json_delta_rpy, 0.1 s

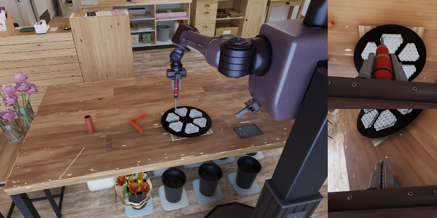R 431 -59 854, 1 81 -58, 87 -29 -39, 2. L 635 263 962, 0 0 -100, 0 -100 0, 29. Base. Camera -520 563 1644, 80 -16 -58, -20 -98 -1

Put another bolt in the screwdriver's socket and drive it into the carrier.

{"right": {"position": {"x": 3.3, "y": 8.3, "z": 5.1}, "rotation": {"roll": 4.9, "pitch": -4.5, "yaw": 2.3}, "grip": 0.00}, "left": {"position": {"x": -0.5, "y": 0.0, "z": -0.4}, "grip": 0.00}}
